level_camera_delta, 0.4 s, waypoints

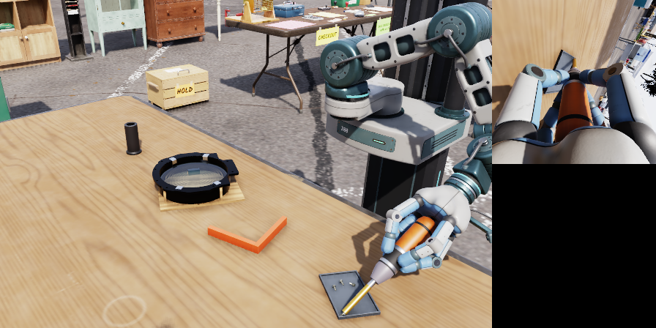R 275 509 645, -72 54 -43, -66 -72 21, 28, tips 0 -23 157, 25 0 156, 0 23 157, -23 0 157. Base. Camera 1354, 0 45 89, 100 0 0

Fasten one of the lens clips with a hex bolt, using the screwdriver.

R503500502509493505485t499522488i461506472m494455466r544506467 B500500500
